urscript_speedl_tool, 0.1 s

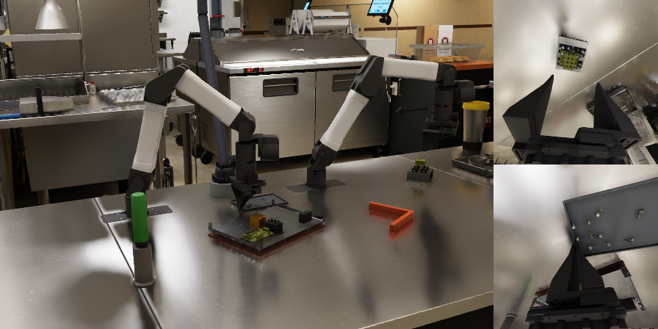R -28 532 1497, -1 100 -2, 91 1 41, 3. L 600 425 1771, 5 99 10, 43 -12 89, 74. Camera 1307, 0 26 96, 100 2 0

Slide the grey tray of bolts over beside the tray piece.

speedl(in_tool([0.017, 0.042, -0.001, -0.01, 0.00, 0.28]), a=5) # right
rq_move(255) # right
speedl(in_tool([0.000, 0.000, 0.000, 0.00, 0.00, 0.00]), a=5) # left
rq_move(2) # left
